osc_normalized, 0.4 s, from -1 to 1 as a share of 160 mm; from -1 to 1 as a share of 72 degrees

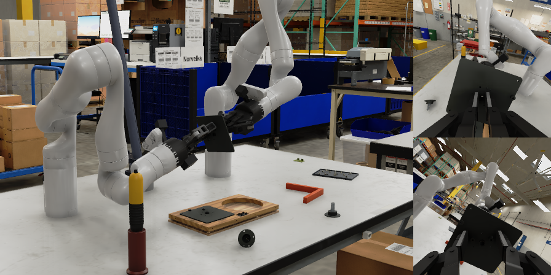R 380 -68 1007, 0 95 32, 78 -20 59, 50. L 391 -12 1010, 0 -95 -32, -98 -5 17, 11. Camera 1469 -1156 1275, -69 70 -18, 71 71 1

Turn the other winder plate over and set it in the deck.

[0.003, -0.281, -0.070, -0.051, -0.002, 0.005, -0.17, 0.001, 0.118, 0.000, 0.028, 0.001, 0.001, 1.00]
